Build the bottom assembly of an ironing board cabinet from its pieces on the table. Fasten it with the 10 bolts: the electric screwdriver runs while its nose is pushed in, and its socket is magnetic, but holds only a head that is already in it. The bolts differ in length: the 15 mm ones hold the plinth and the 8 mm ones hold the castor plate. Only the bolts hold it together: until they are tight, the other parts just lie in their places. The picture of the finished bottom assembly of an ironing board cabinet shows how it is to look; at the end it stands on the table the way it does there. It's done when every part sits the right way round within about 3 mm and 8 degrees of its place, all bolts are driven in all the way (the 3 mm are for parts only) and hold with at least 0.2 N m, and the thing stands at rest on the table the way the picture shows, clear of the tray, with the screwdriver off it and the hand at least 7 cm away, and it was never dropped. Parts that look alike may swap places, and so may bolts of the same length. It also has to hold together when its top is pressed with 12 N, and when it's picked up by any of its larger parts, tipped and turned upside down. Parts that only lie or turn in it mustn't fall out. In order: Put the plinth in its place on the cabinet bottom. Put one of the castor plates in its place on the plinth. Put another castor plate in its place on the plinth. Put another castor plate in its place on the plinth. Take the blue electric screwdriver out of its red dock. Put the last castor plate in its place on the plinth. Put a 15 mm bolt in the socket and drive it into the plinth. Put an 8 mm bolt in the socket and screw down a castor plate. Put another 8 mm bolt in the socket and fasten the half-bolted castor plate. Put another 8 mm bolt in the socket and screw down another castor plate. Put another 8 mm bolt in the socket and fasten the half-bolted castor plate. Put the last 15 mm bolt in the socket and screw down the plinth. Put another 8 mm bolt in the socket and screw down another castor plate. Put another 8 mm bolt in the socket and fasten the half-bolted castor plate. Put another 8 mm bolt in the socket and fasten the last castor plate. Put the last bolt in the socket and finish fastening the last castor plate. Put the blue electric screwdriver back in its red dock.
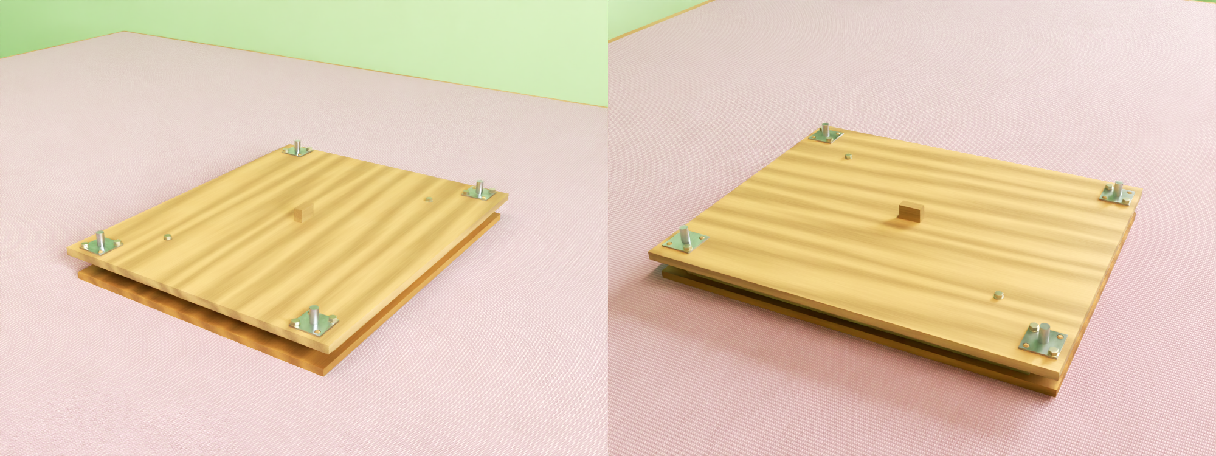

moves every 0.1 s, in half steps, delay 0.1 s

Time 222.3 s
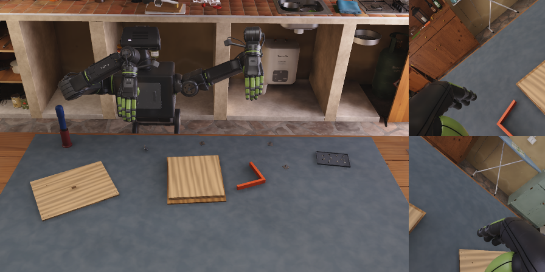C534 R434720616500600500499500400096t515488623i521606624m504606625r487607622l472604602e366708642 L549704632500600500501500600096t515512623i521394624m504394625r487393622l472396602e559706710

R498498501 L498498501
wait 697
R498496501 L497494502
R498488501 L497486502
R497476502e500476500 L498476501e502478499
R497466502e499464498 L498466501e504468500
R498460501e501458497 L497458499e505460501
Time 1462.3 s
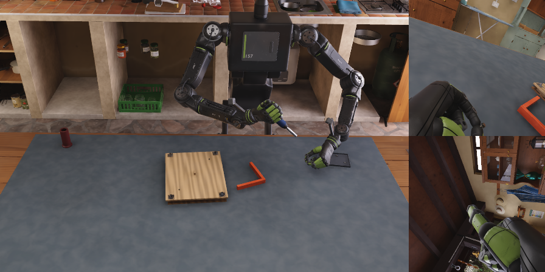C534 R580700607577436510504489401000t565595580i522542566m505542571r488539572l471544570e484733671 L615783613413549498499501600000t518461606i519448608m507456571r490459563l478461557e682730703

L481492495501496513500
L481492495499498514500
L481492495499498514500
L481490495499498514500
L484488496500498512500
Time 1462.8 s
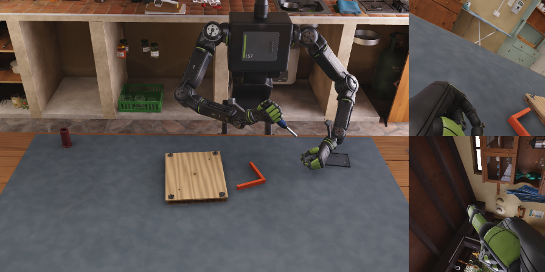C534 R580700607577436510504489401000t565595580i522542566m505542571r488539572l471544570e484733671 L609781611407536495495500600000t518461606i519448608m507456571r490459563l478461557e676737704

L487490498500500507500
L491492501
hold
hold
hold
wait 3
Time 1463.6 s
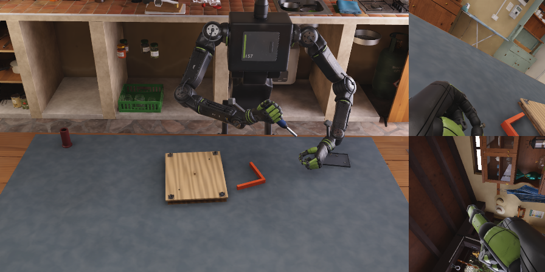C534 R580700607577436510504489401000t565595580i522542566m505542571r488539572l471544570e484733671 L608779611406533495495500600000t518461606i519448608m507456571r490459563l478461557e675738704

L498496501
L497494502
L497492502
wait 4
Lr500500501
hold
Lm499500501
hold
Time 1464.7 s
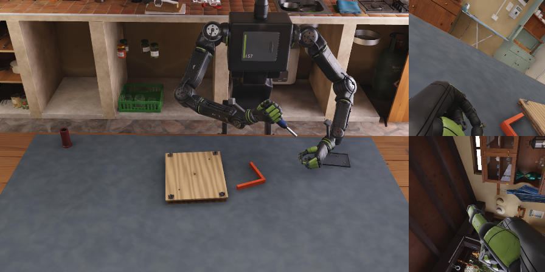C534 R580700607577436510504489401000t565595580i522542566m505542571r488539572l471544570e484733671 L608779611406533495495500600000t518461606i519448608m506457571r490459564l478461557e676737704

Lm500500501
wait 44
R500500504
R504508507499504503500
R512524509497508507500
R522540510497512511500
R531554512498516515500
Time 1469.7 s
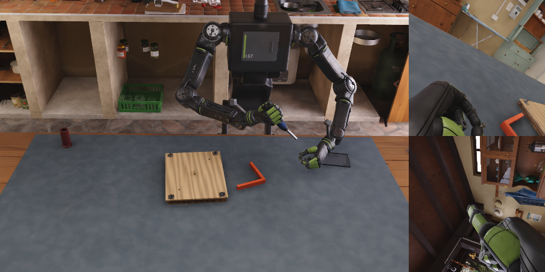C534 R583706608580440507500488401000t565595580i522542566m505542571r488539572l471544570e486736673 L608779611406533495495500600000t518461606i519448608m507457572r490459564l478461557e676737704

R535562516496516516500
R534558514497514514500
R530546510499510510500
R520532506500506507500
R514520503
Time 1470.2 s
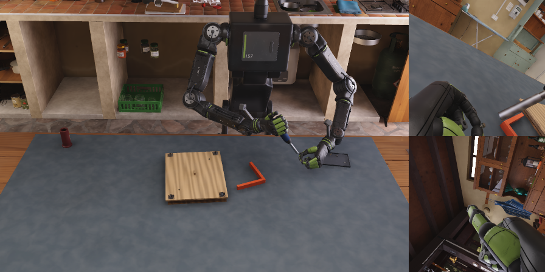C534 R591720610586449499491486401000t565595580i522542566m505542571r488539572l471544570e493742678 L608779611406533495495500600000t518461606i519448608m507457572r490459564l478461557e676737704

R508512502
R505504501
R501502502 L499496503
R499498503
hold
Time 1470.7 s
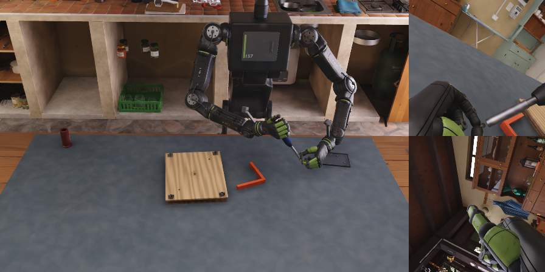C534 R593723610587450499490485402000t565595580i522542566m505542571r488539572l471544570e496743678 L608778611406533495495500600000t518461606i519448608m507457572r490459564l478461557e676737704

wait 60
L497496502
L499494503
L500492504
hold
L499494503
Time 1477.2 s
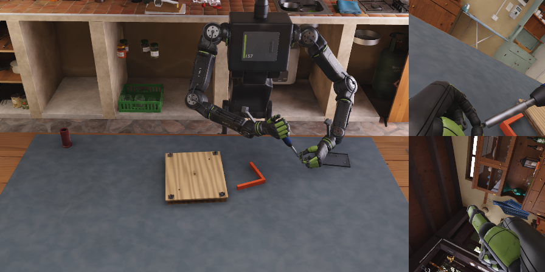C534 R593723610587450499490485402000t565595580i522542566m505542571r488539572l471544570e496743678 L608778611406533495495500600000t518461606i519448608m507457572r490459564l478461557e676737704

hold
L497494502
L495494503
L497494502498498501500
L497496502496494500500
